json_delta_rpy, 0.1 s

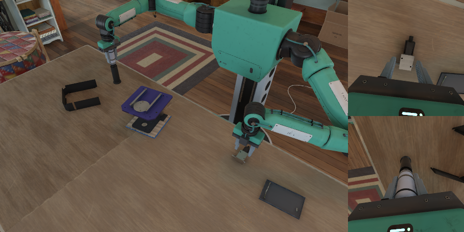R 438 -611 157, 1 -3 -100, 100 0 1, 36. L 439 237 54, 0 0 -100, -6 100 0, 50. Base. Camera 1096 444 883, -52 -48 -70, -66 75 -2

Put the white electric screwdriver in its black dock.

{"right": {"grip": 0.24}}
